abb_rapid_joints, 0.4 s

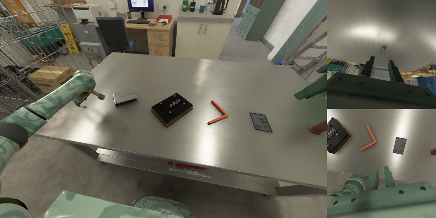R joints 127 70 -93 109 140 -116 59, 487 -348 293, 20 8 -98, 35 -94 0, 17. L joints 51 54 -38 86 69 -126 -38, 533 550 58, 5 62 -78, -100 9 0, 39. Torso joints 236. Base. Head 10 50. Camera 187 13 505, 63 11 -77, 17 -98 0
T_ROB_R: MoveAbsJ [127.4,69.7,-93.2,109.4,139.5,-115.9,59.2], vmax, fine, tool0;
T_ROB_R: g_MoveTo 16.8;
T_ROB_L: MoveAbsJ [51.3,54.3,-38.1,85.8,68.8,-125.7,-38.3], vmax, fine, tool0;
T_ROB_L: g_MoveTo 39.1;
Set_torso [236.1];
Set_base [0.0,0.0,0.0];
Set_head [9.9,49.9];

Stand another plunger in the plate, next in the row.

T_ROB_L: MoveAbsJ [49.2,53.0,-40.0,82.5,63.6,-118.6,-40.6], vmax, fine, tool0;
T_ROB_L: g_MoveTo 22.1;
Set_base [0.0,-0.2,0.0];
